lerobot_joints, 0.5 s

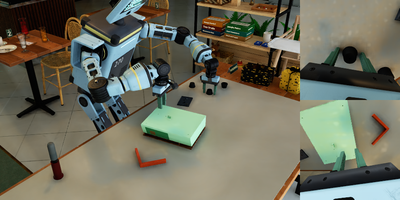R joints 99 51 -67 101 -97 103 50, 503 -289 228, 0 0 -100, -4 -100 0, 30. L joints 99 37 -102 67 -92 67 -59, 583 308 13, -1 0 -100, -100 0 1, 62. Torso joints 439. Base. Camera 1085 -1531 1060, -40 76 -51, 90 44 -4
{"right_j1.pos": 98.8, "right_j2.pos": 50.8, "right_j3.pos": -67.0, "right_j4.pos": 101.5, "right_j5.pos": -96.5, "right_j6.pos": 103.5, "right_j7.pos": 50.2, "right_grip.pos": 27, "left_j1.pos": 99.5, "left_j2.pos": 37.1, "left_j3.pos": -102.3, "left_j4.pos": 67.0, "left_j5.pos": -92.2, "left_j6.pos": 67.3, "left_j7.pos": -58.6, "left_grip.pos": 57, "t1.pos": 438.9, "forward.pos": 0.0, "left.pos": 0.0, "turn_left.pos": 0.0}

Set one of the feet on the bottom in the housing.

{"right_j1.pos": 98.8, "right_j2.pos": 50.8, "right_j3.pos": -67.0, "right_j4.pos": 101.5, "right_j5.pos": -96.5, "right_j6.pos": 103.5, "right_j7.pos": 50.2, "right_grip.pos": 27, "left_j1.pos": 99.4, "left_j2.pos": 37.1, "left_j3.pos": -102.2, "left_j4.pos": 67.1, "left_j5.pos": -92.3, "left_j6.pos": 67.2, "left_j7.pos": -58.5, "left_grip.pos": 11, "t1.pos": 439.0, "forward.pos": 0.1, "left.pos": -0.1, "turn_left.pos": 0.0}
